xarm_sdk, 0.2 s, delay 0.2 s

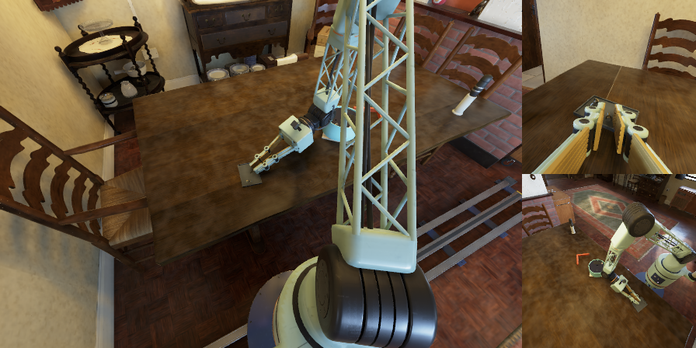R 548 -27 28, -17 92 -35, 98 18 0, 17. Base. Camera 48 180 670, 56 -25 -79, -41 -91 0
arm.set_servo_cartesian([547.7, -27.1, 28.0, 179.6, -69.5, 101.0])
arm.set_gripper_position(83)
base.move(0.0, 0.0, 0.0)

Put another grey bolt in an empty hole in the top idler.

arm.set_servo_cartesian([546.8, -23.9, 26.1, 179.6, -69.5, 101.0])
